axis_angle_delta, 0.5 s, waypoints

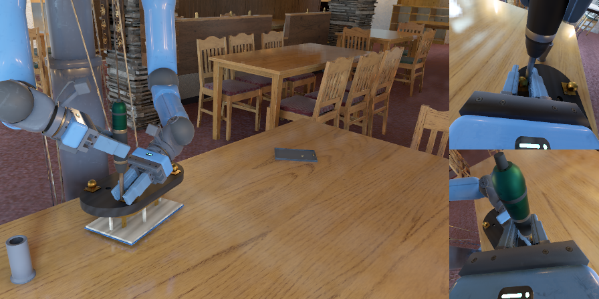R 525 -109 245, 9 84 -53, 99 -15 -6, 29. L 524 -108 129, 35 -84 -41, -92 -39 1, 25. Base. Camera 1291 -403 573, -74 55 -38, 58 81 3

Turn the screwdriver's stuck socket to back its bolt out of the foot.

right position: -0.4 -0.3 0.9; rotation: 0.79 -0.60 0.16 1.7; gripper: 0.0
left position: -0.3 0.1 -0.3; rotation: 0.29 -0.13 0.95 1.1; gripper: 0.0
base: 0.0 0.0 0.0
